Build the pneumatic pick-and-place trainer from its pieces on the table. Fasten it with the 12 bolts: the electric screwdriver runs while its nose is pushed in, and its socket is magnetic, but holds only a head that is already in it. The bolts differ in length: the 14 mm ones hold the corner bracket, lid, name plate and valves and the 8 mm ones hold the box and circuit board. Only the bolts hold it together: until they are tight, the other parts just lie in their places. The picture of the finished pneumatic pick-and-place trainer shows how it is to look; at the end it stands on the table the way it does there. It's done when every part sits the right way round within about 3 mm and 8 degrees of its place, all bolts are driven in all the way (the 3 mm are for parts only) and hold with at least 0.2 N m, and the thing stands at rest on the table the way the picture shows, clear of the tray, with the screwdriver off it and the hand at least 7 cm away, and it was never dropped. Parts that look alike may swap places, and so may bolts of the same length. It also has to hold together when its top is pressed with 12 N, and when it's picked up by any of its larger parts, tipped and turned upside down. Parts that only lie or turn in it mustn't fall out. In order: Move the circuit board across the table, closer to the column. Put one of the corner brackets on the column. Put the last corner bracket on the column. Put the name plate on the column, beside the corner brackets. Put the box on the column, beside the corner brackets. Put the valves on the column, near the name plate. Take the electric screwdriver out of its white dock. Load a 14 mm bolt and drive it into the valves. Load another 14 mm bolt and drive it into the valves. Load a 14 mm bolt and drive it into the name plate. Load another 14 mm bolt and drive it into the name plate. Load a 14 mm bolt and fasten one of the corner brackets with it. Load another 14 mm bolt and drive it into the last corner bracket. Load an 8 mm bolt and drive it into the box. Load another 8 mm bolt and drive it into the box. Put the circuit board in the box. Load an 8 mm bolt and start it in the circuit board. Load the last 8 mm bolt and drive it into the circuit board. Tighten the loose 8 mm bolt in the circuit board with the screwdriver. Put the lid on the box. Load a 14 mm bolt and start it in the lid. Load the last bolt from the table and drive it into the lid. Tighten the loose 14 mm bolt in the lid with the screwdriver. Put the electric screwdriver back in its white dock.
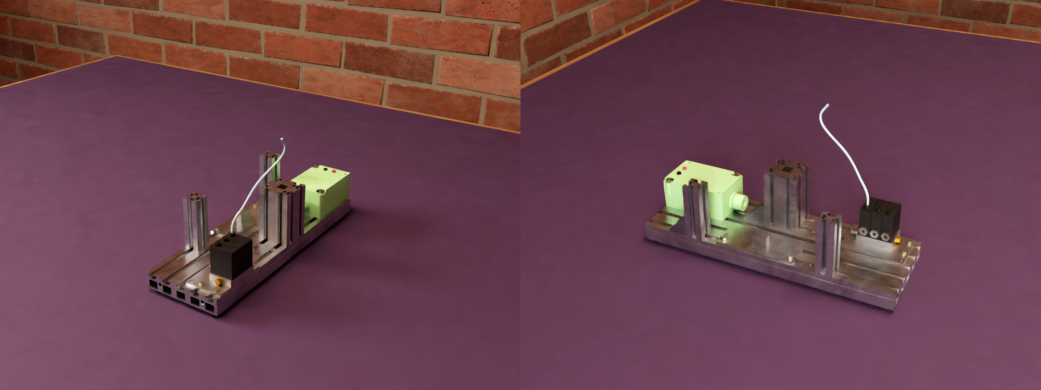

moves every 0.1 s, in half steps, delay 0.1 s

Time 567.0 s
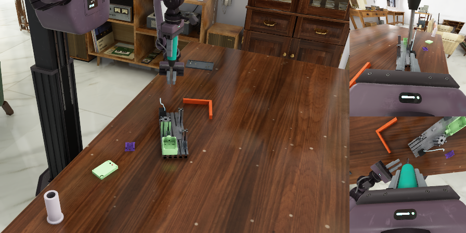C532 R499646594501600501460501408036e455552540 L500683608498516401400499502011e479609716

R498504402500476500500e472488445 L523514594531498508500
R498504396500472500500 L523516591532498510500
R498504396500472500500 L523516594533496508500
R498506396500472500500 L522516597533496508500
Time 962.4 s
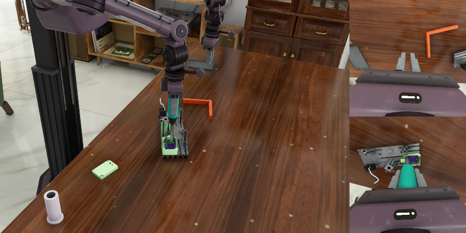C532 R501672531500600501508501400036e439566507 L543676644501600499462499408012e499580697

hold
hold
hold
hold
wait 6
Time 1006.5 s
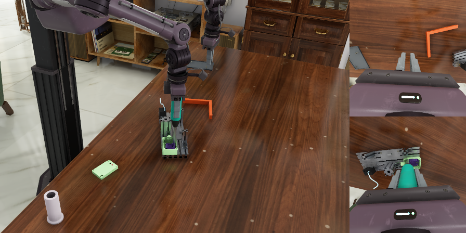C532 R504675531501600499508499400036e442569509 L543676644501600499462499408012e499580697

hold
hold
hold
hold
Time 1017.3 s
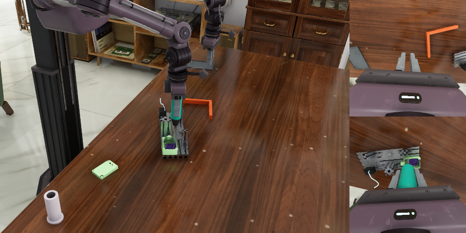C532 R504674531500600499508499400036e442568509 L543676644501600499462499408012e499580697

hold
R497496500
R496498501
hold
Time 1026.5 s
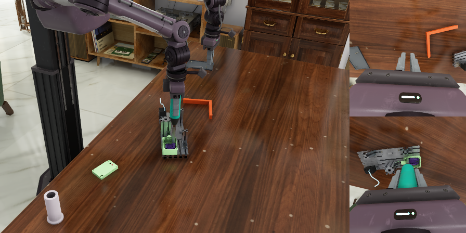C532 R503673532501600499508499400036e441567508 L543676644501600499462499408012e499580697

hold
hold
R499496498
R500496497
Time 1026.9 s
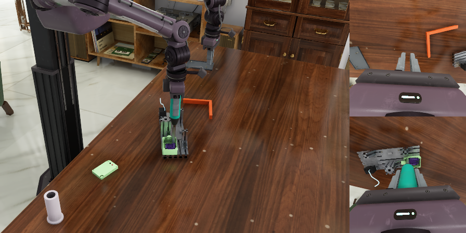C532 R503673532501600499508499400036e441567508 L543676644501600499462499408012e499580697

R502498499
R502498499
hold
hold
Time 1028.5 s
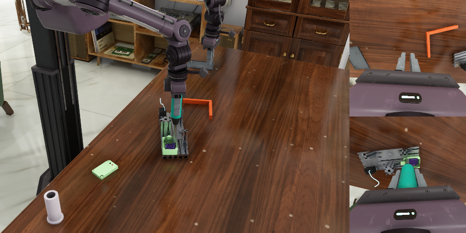C532 R504673531500600499508499400036e442566509 L543676644501600499462499408012e499580697

hold
hold
hold
hold
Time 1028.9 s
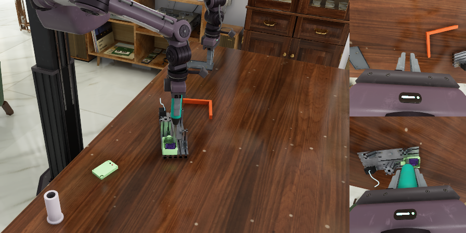C532 R504673531500600499508499400036e442566509 L543676644501600499462499408012e499580697

hold
hold
hold
hold
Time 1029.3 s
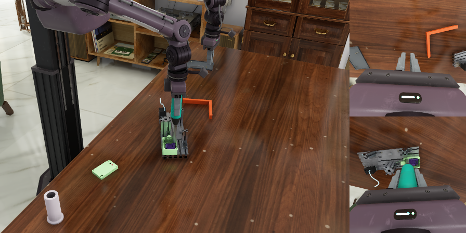C532 R504673531500600499508499400036e442566509 L543676644501600499462499408012e499580697

hold
hold
hold
hold
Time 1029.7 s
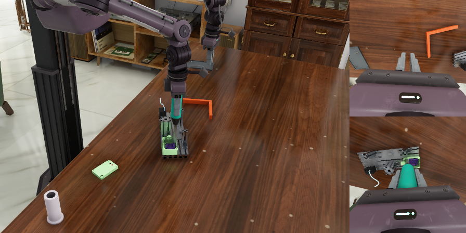C532 R504673531500600499508499400036e442566509 L543676644501600499462499408012e499580697

hold
hold
hold
hold
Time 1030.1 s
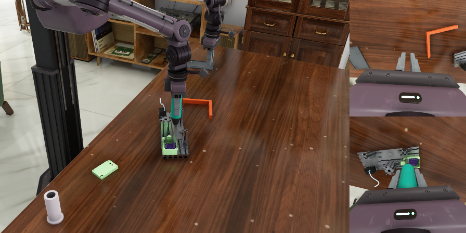C532 R504673531500600499508499400036e442566509 L543676644501600499462499408012e499580697

hold
hold
hold
hold
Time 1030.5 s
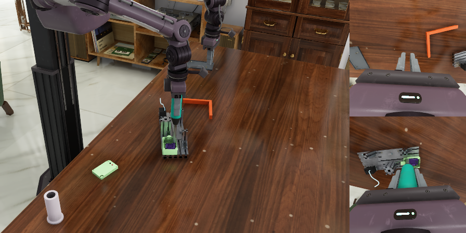C532 R504673531500600499508499400036e442566509 L543676644501600499462499408012e499580697

hold
hold
hold
hold
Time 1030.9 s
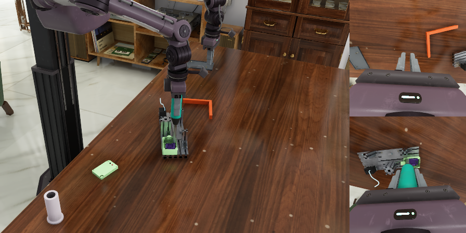C532 R504673531500600499508499400036e442566509 L543676644501600499462499408012e499580697

hold
hold
hold
hold
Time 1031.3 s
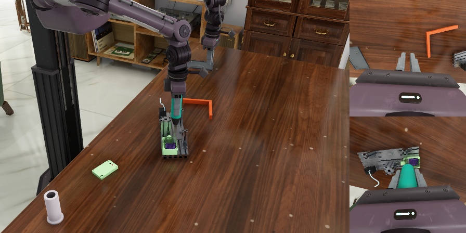C532 R504673531500600499508499400036e442566509 L543676644501600499462499408012e499580697

hold
hold
hold
hold
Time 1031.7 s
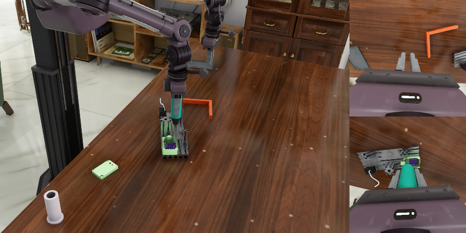C532 R504673531500600499508499400036e442566509 L543676644501600499462499408012e499580697

hold
hold
hold
hold
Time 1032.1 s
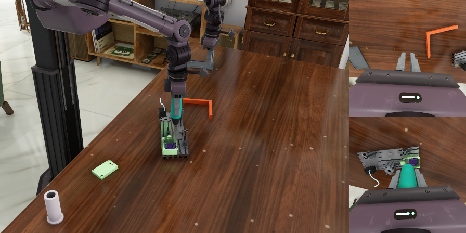C532 R504673531500600499508499400036e442566509 L543676644501600499462499408012e499580697

hold
hold
hold
hold
hold
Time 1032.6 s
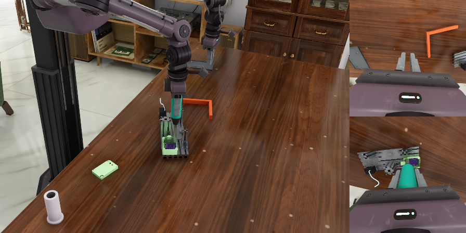C532 R504673531500600499508499400036e442566509 L543676644501600499462499408012e499580697

hold
hold
hold
hold
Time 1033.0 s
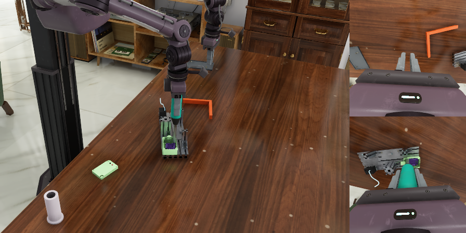C532 R504673531500600499508499400036e442566509 L543676644501600499462499408012e499580697

hold
R496494501
R496492501
R497490500
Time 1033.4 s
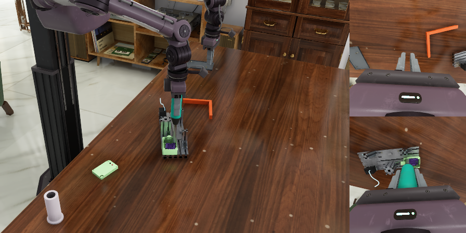C532 R504673531500600499508499400036e441566509 L543676644501600499462499408012e499580697

R497488500
R497488500
R497488500
R497486500
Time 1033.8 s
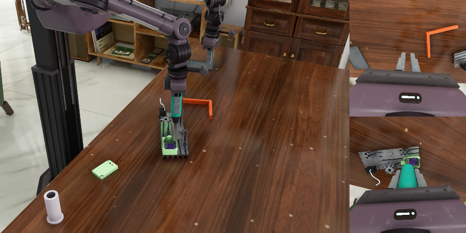C532 R504671531501600499508499400036e441566508 L543676644501600499462499408012e499580697

R494488500
R487494500
R484496500
R484496500
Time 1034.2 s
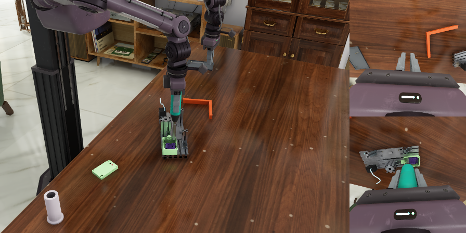C532 R503670531501600499508499400036e440565508 L543676644501600499462499408012e499580697

R487498500
R487500500
hold
hold
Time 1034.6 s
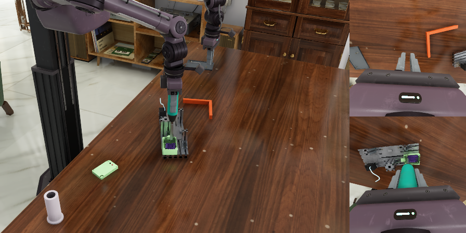C532 R500670531501600499508499400036e439565506 L543676644501600499462499408012e499580697

hold
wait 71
R496494501 L496498498
R496482501 L491500487497496500500
R496470498 L482502470494488502500
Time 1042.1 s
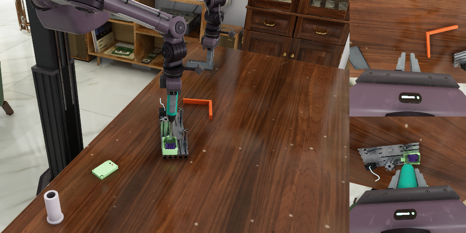C532 R500669531500600499508499400036e438565506 L543676643501600499462499408012e499580697

R492458494 L472502445491478505500
R487454482 L461502420487472506500
R477460454 L452504407485468507500
R466472429e457484474 L449504401485464510500e513518460
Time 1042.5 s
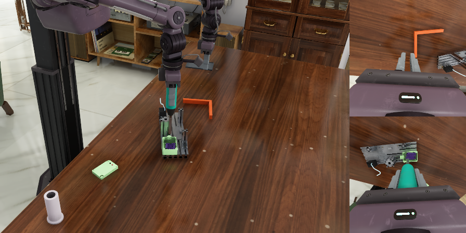C532 R499661528501600499508499400036e435561505 L537677629498599490479490403012e500583695

R460486413 L454504397485464513500
R457494407e447516463 L456504396485464513500
R456496406 L455506402486464515500
R455496407 L453506406486464515500
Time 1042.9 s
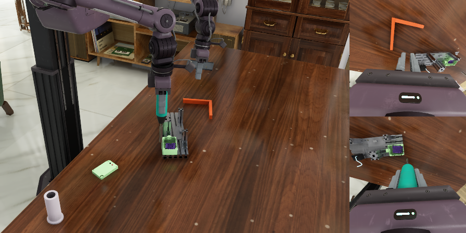C532 R490659509501600500508500400036e423560497 L527678606492597478508479403012e502587687

R454494410 L452506407486464517500
R455494417 L449504407486466517500
R462494428 L451502405487466519500
R472494443 L453502406487466519500
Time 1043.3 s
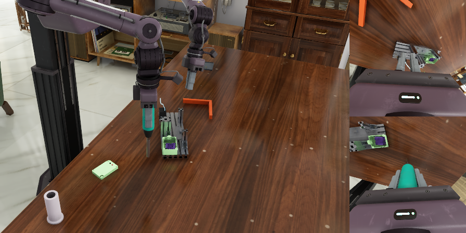C532 R480659489501600500508500400036e411562491 L516680584487593466537472411012e503595678

R483496462 L453502406489466520500
R490496479e497512497 L452502404487468522500
L452502401488468523500e490532440
R496494501 L452502401490468525500
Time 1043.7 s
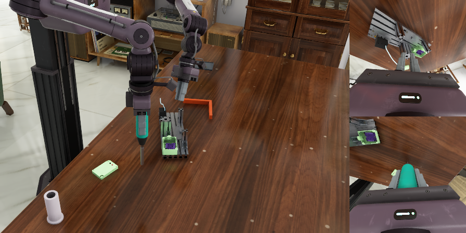C532 R477659481500600499508499400036e406564490 L506681562482587454563474427012e502603667

L451502403490470525500
L451504405490470525500
L451504405491470526500
L452506407491472526500
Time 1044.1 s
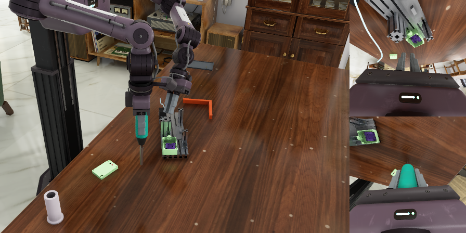C532 R477658481500600499508499400036e406565490 L495682540478579443582484446012e498611653

L458514415492476525500
L468524432494480521500
L482536460495486512500
L494544487497494505500
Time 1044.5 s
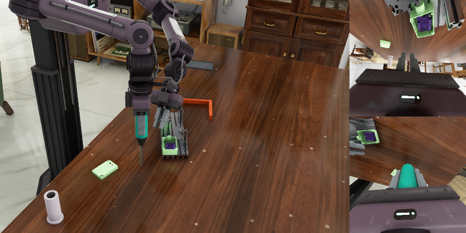C532 R477658481500600499508499400036e406565490 L487686522475572436592498461012e489618639

L500538503
L500524506
L500512506
L498502504
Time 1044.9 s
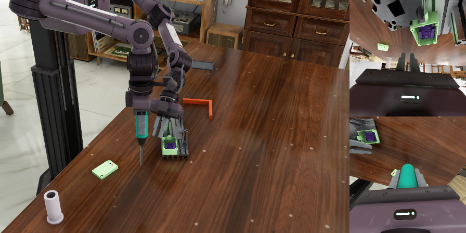C532 R477658481500600499508499400036e406565490 L487694521475571435593499462012e486621636

hold
hold
R498496504
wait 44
L498496504
L497490505504500499500
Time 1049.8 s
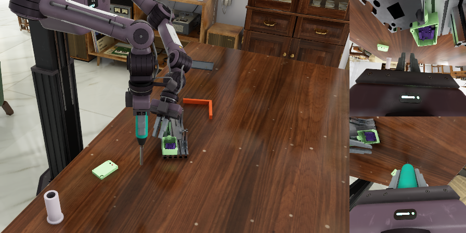C532 R477659481500600499508499400036e406565490 L487694521475571435593498462012e486621636

L495484510509500495500
L492476512516500491500
L492472512519500492500
L492476509516500494500
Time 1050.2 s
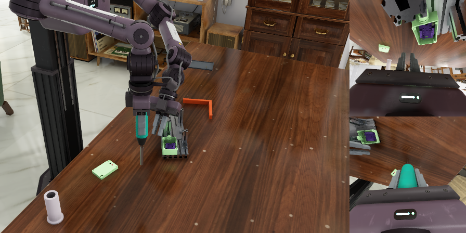C532 R477659481500600499508499400036e406565490 L487691522477577440593498463012e487619636

L497486508510500497500
L497494505504500499500
hold
L498498504
